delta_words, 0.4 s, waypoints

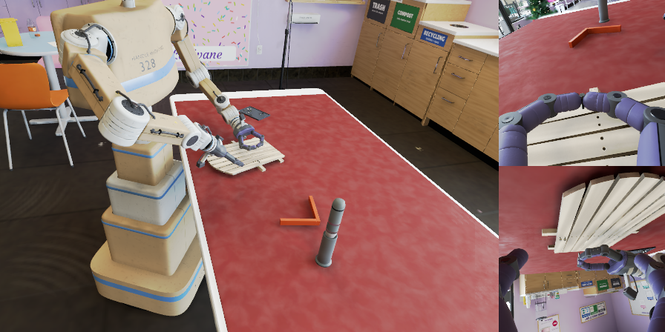R -37 652 1044, 42 65 64, -73 -18 66, 110, tips 0 -64 146, 0 63 147. L 76 693 1171, 52 21 -83, -85 17 -49, 1, tips 0 9 130, 0 -8 131. Base. Camera 758, 3 56 83, 100 -6 0

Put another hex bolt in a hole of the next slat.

R right 0t500500500i500500500 L down 11 near 17 tipnear 8 ccw 2 tipleft 7 close 1t500496498i500508495 B500500500
